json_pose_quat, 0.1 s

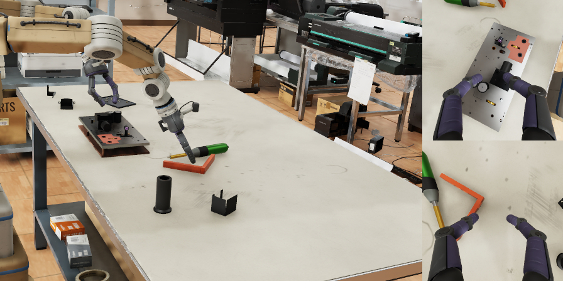R 594 -327 835, 45 -11 -88, -24 -97 0, 52, tips 0 -34 146, 0 34 146. L 489 88 887, 22 -51 -83, -92 -40 0, 38, tips 0 28 146, 0 -27 147. Base. Camera -179 -1793 1457, 47 82 -33, 88 -47 8
{"right": {"position": [0.594, -0.327, 0.835], "rotation": [0.029, 0.963, -0.120, 0.240], "gripper": 0.052, "thumb": [0.000, -0.034, 0.146], "index": [0.000, 0.034, 0.146]}, "left": {"position": [0.489, 0.088, 0.887], "rotation": [0.160, 0.801, -0.524, 0.242], "gripper": 0.038, "thumb": [0.000, 0.028, 0.146], "index": [0.000, -0.027, 0.147]}, "base": [0.000, 0.000, 0.000]}

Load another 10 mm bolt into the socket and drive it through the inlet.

{"right": {"thumb": [0.000, -0.034, 0.147], "index": [0.000, 0.034, 0.147]}, "left": {"position": [0.488, 0.089, 0.887]}, "base": [0.000, -0.033, 0.117]}
